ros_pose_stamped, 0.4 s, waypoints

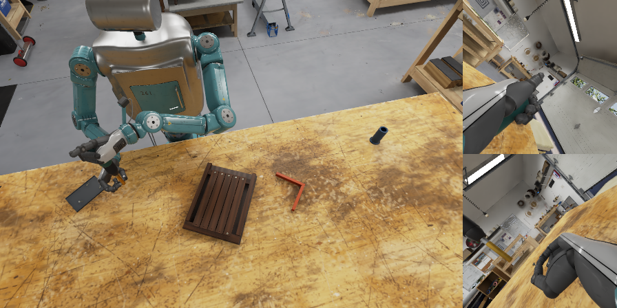R 542 -134 190, 67 75 0, 75 -67 -3, 0, tips 18 39 106, 19 51 108, 7 44 70. L 559 -163 447, 1 -100 9, -100 -2 -4, 0, tips 65 -95 80, 22 -33 67, 5 -29 64. Base. Camera 965 223 961, -54 6 -84, 14 99 -3
right_pose: {position: {x: 0.5421, y: -0.1338, z: 0.1896}, orientation: {x: -0.648, y: -0.280, z: -0.642, w: 0.298}}
right_gripper: {position: 0.0000}
right_thumb: {thumb_x: 0.0177, thumb_y: 0.0387, thumb_z: 0.1059}
right_index: {index_x: 0.0192, index_y: 0.0514, index_z: 0.1077}
right_middle: {middle_x: 0.0066, middle_y: 0.0436, middle_z: 0.0697}
left_pose: {position: {x: 0.5591, y: -0.1628, z: 0.4474}, orientation: {x: 0.470, y: -0.482, z: 0.537, w: 0.509}}
left_gripper: {position: 0.0000}
left_thumb: {thumb_x: 0.0647, thumb_y: -0.0954, thumb_z: 0.0799}
left_index: {index_x: 0.0217, index_y: -0.0326, index_z: 0.0671}
left_middle: {middle_x: 0.0050, middle_y: -0.0285, middle_z: 0.0635}
base: {forward: 0.0000, left: 0.0000, turn_left: 0.000}

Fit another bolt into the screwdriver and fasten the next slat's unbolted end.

right_pose: {position: {x: 0.5506, y: -0.1055, z: 0.2130}, orientation: {x: -0.576, y: -0.276, z: -0.700, w: 0.318}}
right_thumb: {thumb_x: 0.0176, thumb_y: 0.0399, thumb_z: 0.1052}
right_index: {index_x: 0.0192, index_y: 0.0490, index_z: 0.1059}
right_middle: {middle_x: 0.0065, middle_y: 0.0437, middle_z: 0.0699}
left_pose: {position: {x: 0.5431, y: -0.1765, z: 0.4510}, orientation: {x: 0.457, y: -0.503, z: 0.512, w: 0.525}}
left_thumb: {thumb_x: 0.0645, thumb_y: -0.0961, thumb_z: 0.0801}
left_index: {index_x: 0.0223, index_y: -0.0358, index_z: 0.0623}
left_middle: {middle_x: 0.0053, middle_y: -0.0343, middle_z: 0.0575}
